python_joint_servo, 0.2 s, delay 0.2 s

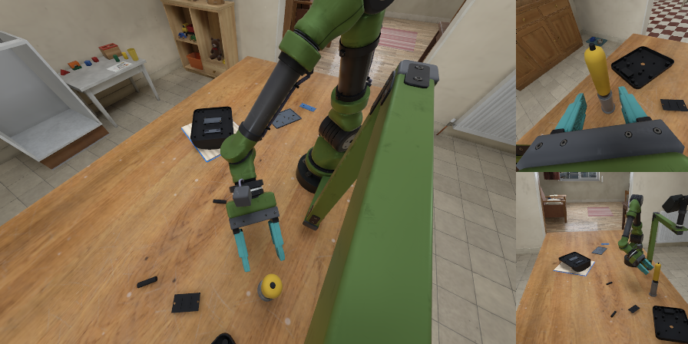R joints -54 13 1 132 -83 -70 -119, 38 376 161, -61 60 -52, 70 71 0, 59. Camera 16 436 537, 29 -51 -81, -87 -49 0
arm.servo_j([-0.949, 0.230, 0.014, 2.297, -1.450, -1.216, -2.085])
arm.gripper.move(0.059)

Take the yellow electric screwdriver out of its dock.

arm.servo_j([-0.916, 0.298, 0.157, 2.279, -1.407, -1.095, -2.162])
